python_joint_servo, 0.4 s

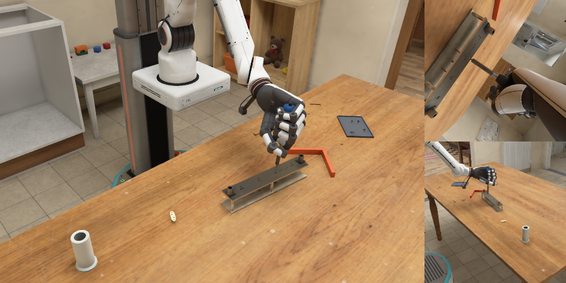R joints 9 22 122 33 -45 -94, 724 -223 181, 47 -86 -20, 84 51 -20, 0, tips 49 91 145, 29 59 91, 8 55 93, -14 51 86, -32 48 81. Torso joints 448. Base. Camera 1178 -887 717, -60 58 -55, 69 72 1
arm.servo_j([0.165, 0.379, 2.129, 0.578, -0.793, -1.636])
arm.gripper.move(0.000)
arm.move_thumb(0.049, 0.091, 0.145)
arm.move_index(0.029, 0.059, 0.091)
arm.move_middle(0.008, 0.055, 0.093)
arm.move_ring(-0.014, 0.051, 0.086)
arm.move_little(-0.032, 0.048, 0.081)
torso.move(0.448)
base.move(0.000, 0.000, 0.000)

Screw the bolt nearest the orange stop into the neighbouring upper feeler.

arm.servo_j([0.166, 0.362, 2.129, 0.576, -0.767, -1.646])
arm.move_thumb(0.049, 0.092, 0.145)
arm.move_index(0.030, 0.066, 0.084)
arm.move_middle(0.008, 0.064, 0.086)
arm.move_ring(-0.014, 0.060, 0.078)
arm.move_little(-0.032, 0.058, 0.070)
